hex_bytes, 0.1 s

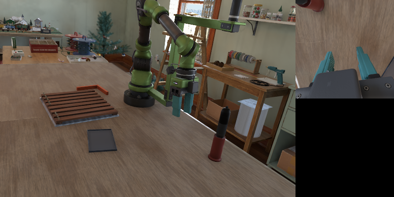R 157 328 772, 5 100 -7, -75 -1 -66, 50. Camera 476, 4 36 93, 99 -11 0

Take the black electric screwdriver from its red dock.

8BE76A80081083578D778
